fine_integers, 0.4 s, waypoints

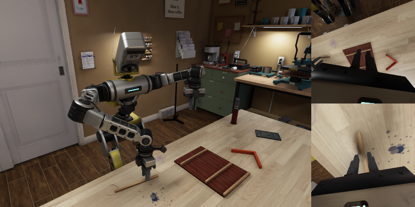R 461 -169 32, 0 0 -100, 98 -18 0, 25. L 386 226 254, 0 -1 -100, 50 87 0, 15. Base. Camera 1056 -592 679, -73 59 -36, 63 78 0
46129,-16859,3200,-24159,-20050,50,2522,38626,22560,25441,8132,30288,-97,1537,0,0,0

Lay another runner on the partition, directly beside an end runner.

46237,-16952,1343,-24178,-20057,5,2522,38618,22553,25438,8134,30290,-100,1537,-1,-1,1
